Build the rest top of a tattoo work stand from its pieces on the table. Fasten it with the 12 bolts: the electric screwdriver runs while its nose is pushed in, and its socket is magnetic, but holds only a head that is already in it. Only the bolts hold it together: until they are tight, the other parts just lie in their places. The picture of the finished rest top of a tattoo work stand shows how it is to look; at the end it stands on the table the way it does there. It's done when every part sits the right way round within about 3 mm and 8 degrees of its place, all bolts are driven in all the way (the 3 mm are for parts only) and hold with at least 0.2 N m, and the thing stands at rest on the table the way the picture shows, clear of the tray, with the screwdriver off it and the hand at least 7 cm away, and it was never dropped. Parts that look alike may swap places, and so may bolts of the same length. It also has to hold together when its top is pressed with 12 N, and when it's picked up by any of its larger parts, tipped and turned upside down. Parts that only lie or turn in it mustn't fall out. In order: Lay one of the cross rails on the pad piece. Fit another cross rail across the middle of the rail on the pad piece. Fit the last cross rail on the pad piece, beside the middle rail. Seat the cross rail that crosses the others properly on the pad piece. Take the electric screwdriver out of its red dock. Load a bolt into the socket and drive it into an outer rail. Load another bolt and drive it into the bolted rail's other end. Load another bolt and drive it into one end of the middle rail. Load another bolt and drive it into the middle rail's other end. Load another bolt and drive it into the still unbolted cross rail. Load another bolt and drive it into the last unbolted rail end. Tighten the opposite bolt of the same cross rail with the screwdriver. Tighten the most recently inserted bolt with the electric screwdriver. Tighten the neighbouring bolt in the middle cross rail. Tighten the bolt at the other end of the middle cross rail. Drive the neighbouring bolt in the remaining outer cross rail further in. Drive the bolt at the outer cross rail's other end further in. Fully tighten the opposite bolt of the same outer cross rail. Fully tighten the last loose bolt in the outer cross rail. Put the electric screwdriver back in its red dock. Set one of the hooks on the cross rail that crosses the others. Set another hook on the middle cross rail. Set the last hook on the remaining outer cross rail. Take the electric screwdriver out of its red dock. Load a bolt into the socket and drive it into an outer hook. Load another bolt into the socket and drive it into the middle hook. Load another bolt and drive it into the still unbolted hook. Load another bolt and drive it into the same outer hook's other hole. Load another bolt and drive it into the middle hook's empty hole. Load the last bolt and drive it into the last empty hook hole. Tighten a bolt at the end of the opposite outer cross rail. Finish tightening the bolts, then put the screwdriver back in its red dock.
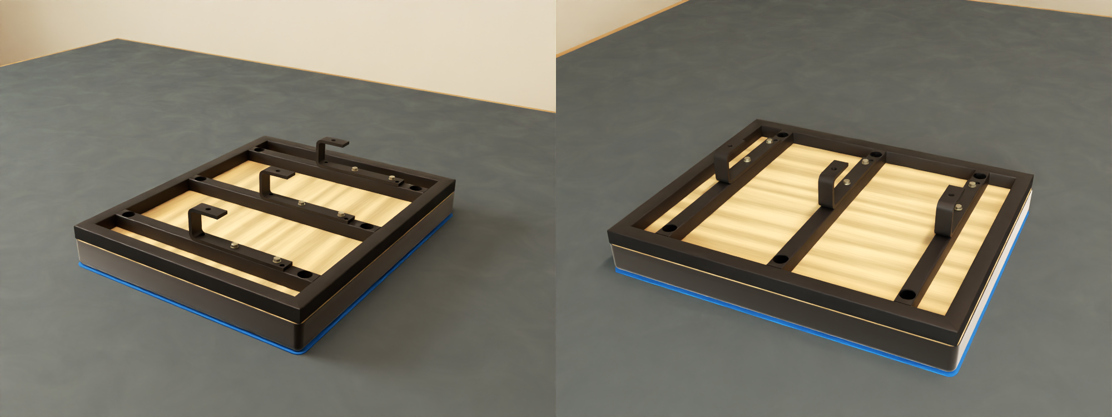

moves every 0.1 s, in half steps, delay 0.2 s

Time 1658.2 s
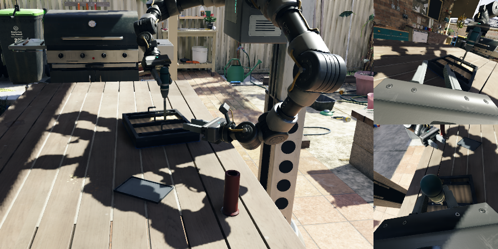C520 R480583602540564434414501449036e465516706 L503601536415502552552499585040e585543477

hold
hold
hold
hold
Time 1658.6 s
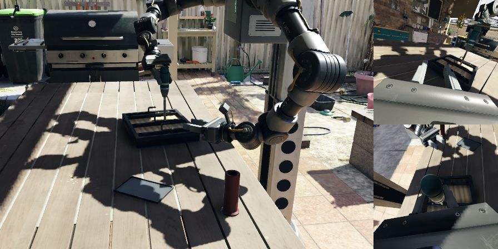C520 R480582602540564434414501449036e465516706 L503601536415502552552499585040e585543477

hold
R500504500
R500516500
R502510500500502500500
R502496502
R502488502500502500500
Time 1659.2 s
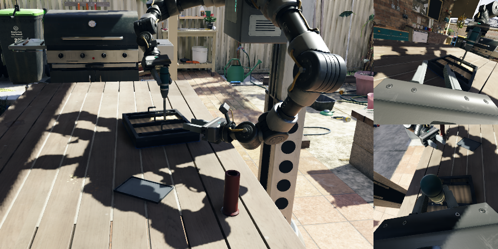C520 R480583602540564434414501449036e465516706 L503601536415502552552499585040e585543477

R500494500
R500494500500502500500
R500496500
hold
